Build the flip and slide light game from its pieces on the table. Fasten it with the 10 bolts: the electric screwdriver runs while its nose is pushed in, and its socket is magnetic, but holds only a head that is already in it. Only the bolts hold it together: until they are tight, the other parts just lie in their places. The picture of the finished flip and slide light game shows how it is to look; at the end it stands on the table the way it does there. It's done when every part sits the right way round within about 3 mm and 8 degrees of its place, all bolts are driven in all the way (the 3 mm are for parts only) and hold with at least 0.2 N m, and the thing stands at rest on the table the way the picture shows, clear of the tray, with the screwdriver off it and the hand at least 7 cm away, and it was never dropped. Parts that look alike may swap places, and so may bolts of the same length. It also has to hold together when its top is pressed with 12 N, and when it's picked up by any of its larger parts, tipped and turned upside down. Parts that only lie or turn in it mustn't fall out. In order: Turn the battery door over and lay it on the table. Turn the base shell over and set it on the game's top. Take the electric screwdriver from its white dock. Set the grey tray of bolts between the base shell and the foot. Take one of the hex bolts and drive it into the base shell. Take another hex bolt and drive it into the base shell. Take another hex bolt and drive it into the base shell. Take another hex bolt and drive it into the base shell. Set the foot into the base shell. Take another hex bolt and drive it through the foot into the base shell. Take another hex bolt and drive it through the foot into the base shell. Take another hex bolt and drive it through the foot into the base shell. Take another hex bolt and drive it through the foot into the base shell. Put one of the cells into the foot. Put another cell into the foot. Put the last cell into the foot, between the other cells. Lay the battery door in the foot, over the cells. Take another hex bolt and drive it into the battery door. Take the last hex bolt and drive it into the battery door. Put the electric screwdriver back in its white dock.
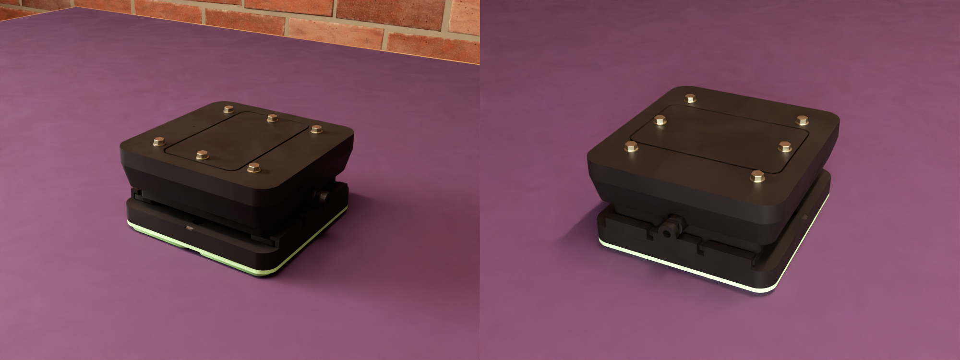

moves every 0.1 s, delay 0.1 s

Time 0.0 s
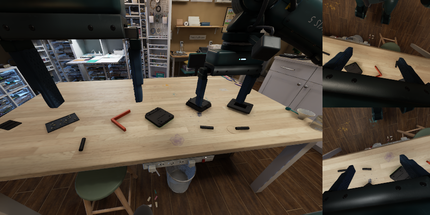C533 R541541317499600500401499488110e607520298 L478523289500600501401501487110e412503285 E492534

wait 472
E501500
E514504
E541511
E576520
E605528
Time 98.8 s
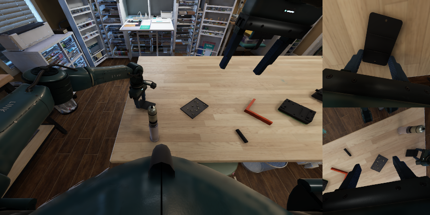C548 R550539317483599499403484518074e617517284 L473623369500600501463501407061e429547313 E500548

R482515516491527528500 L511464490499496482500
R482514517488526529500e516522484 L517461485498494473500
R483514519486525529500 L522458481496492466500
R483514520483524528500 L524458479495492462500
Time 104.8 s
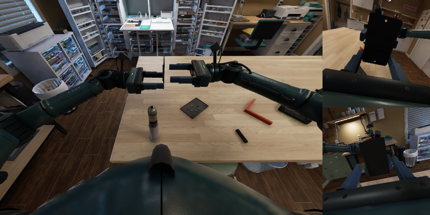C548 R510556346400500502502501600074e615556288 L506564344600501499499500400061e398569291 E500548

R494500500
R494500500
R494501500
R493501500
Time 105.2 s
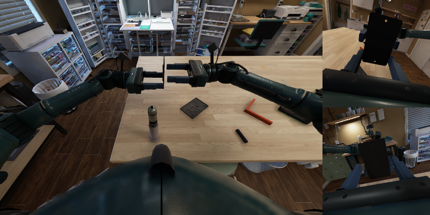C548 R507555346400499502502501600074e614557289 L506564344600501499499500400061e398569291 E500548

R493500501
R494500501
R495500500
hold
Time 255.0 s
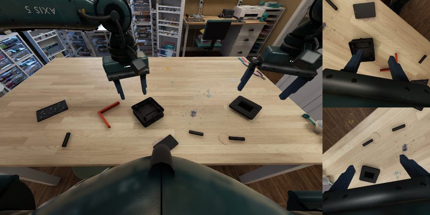C548 R581562321499600500407499536110e631534271 L479566323500600501406500466062e410506299 E500548

B467532501
B465534501
B465534501
B468532501
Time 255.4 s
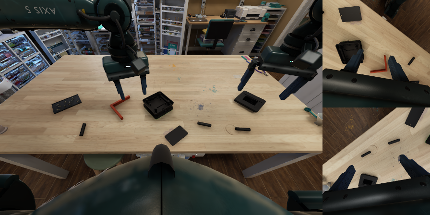C548 R581562321499600500407499536110e632534271 L479566323500600501406500466062e411506300 E500548

B472527501
B478521501
B484515501
B492508500
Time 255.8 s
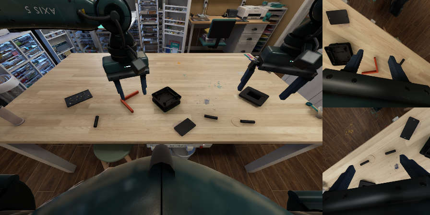C548 R581562321499600500407499536110e631534271 L479566323500600501406501466062e410506299 E500548

hold
B501502500
B501505500
B500509500
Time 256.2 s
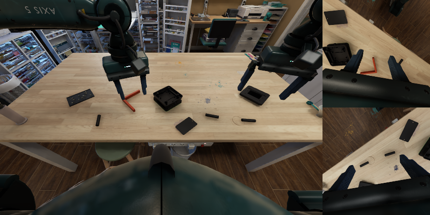C548 R581562321499600500407499536110e630534269 L479566323500600501406500466062e409506298 E500548

L499500500 B499511500
B499514500
B500516500
B500518500
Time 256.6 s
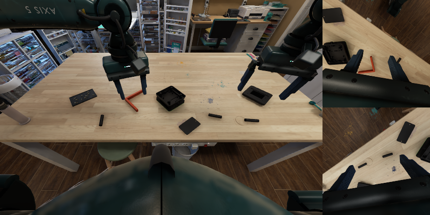C548 R581562321499600500407499536110e631534270 L479566323500600501406500466062e410506298 E500548

B500521500
B500523500
B500526500
B500527500
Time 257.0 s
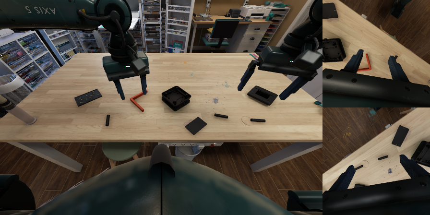C548 R581562321499600500407499536110e631534270 L479566323500600501406500466062e411506298 E500548

B500529499
B500531499
B500533500
B500535500
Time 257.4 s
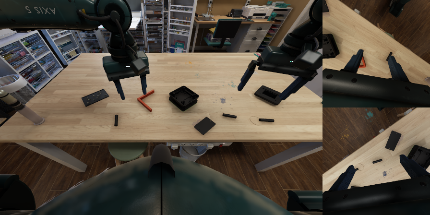C548 R581562321499600500407499536110e632534270 L479566323500600501406500466062e411506298 E500548

B500536500
B500537500
B500538500
B500540500
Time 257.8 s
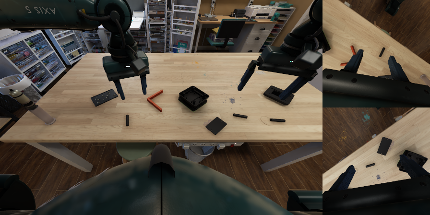C548 R581562321499600500407499536110e632534270 L479566323500600501406500466062e411506298 E500548

B500540499
B500541499
B500542500
B500542500
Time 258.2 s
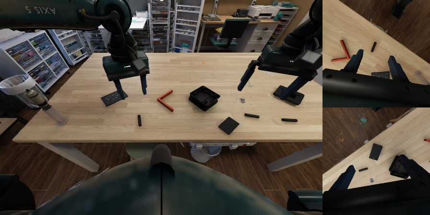C548 R581562321499600500407499536110e632534270 L479566323500600501406500466062e411506298 E500548

B500542500
B500542499
B500542500
B500542500
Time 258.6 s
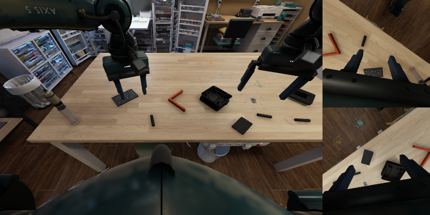C548 R581562321499600500407499536110e632534270 L479566323500600501406500466062e412506298 E500548

B500542500
B500541499
B500540499
B500539500
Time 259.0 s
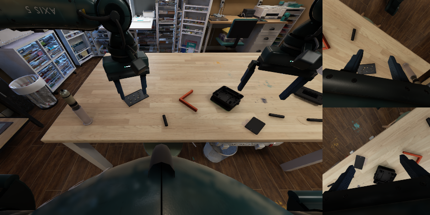C548 R581562321499600500407499536110e632534270 L479566323500600501406500466062e411506298 E500548

B500537500
B500536500
B500535500
B500534500
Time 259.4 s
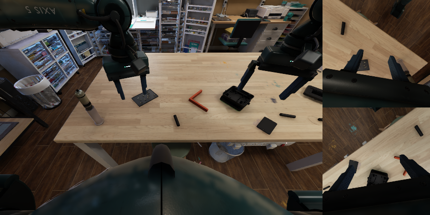C548 R581562321499600500407499536110e632534270 L479566323500600501406500466062e411506298 E500548

B500531500
B500530500
B500527500
B500525499
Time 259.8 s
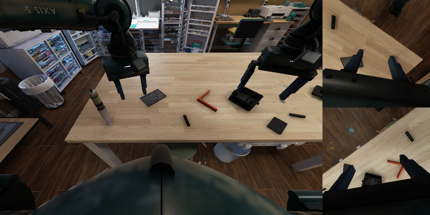C548 R581562321499600500407499536110e632534270 L479566323500600501406500466062e411506298 E500548

B500523499
B500521500
B500519500
B500517500
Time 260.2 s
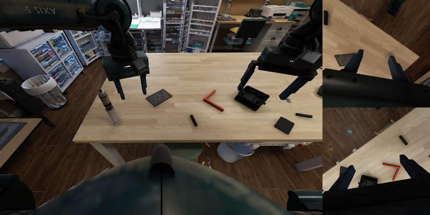C548 R581562321499600500407499536110e631534270 L479566323500600501406500466062e410506298 E500548

B500514500
B500511500
B500508500
B500506500
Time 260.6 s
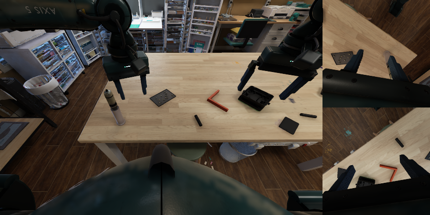C548 R581562321499600500407499536110e631534270 L479566323500600501406500466062e410506298 E500548

B500504500
B501503500
B504506500
B508513500
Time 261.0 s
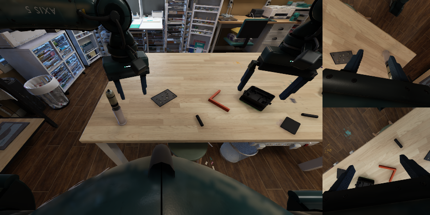C548 R581562321499600500407499536110e630534270 L479566323500600501406500466062e410506298 E500548

B512521500
B515528500
B517532500
B519534500
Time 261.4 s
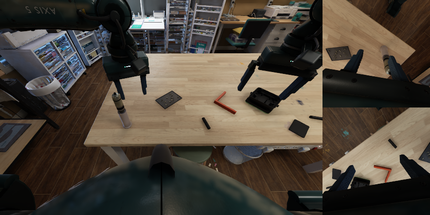C548 R581562321499600500407499536110e632534269 L479566323500600501406500466062e411506297 E500548

B519534500
B518533500
B516529500
B514524500
